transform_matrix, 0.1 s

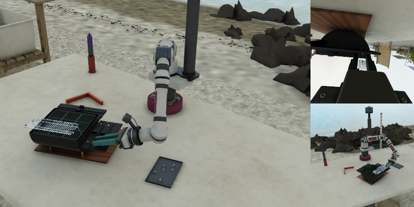R 494 73 92, 41 -86 -31, 90 43 -1, 19. Camera 1178 902 839, -68 -55 -49, -64 77 1
matrix: -0.141 0.900 0.412 0.494 0.278 0.435 -0.856 0.073 -0.950 -0.006 -0.312 0.092; gripper: 0.019

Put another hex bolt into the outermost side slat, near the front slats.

stay
